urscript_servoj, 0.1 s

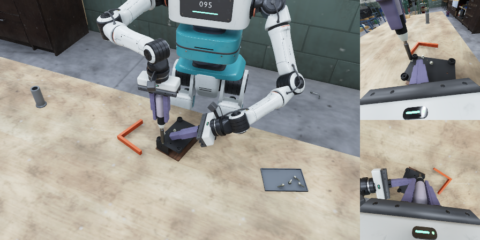R joints 87 13 -79 72 -96 98 59, 532 -53 188, 0 0 -100, -3 -100 0, 29. L joints 35 26 -46 80 -82 57 -70, 497 -20 67, 7 -89 -45, -100 -7 0, 0. Torso joints 354. Base. Camera 1271 244 918, -70 -22 -68, -29 96 -1
servoj([1.5129, 0.2331, -1.3851, 1.2516, -1.6796, 1.7134, 1.0313]) # right
rq_move(196) # right
servoj([0.6136, 0.4601, -0.8038, 1.4025, -1.4228, 0.9966, -1.2189]) # left
rq_move(255) # left
set_torso([0.354])
set_base([0.000, 0.000, 0.0000])

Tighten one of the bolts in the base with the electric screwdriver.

servoj([1.5062, 0.2323, -1.3890, 1.2483, -1.6824, 1.7076, 1.0286]) # right
rq_move(254) # right
servoj([0.6159, 0.4587, -0.8124, 1.3922, -1.4338, 1.0004, -1.2152]) # left
set_base([0.000, 0.000, 0.0004])
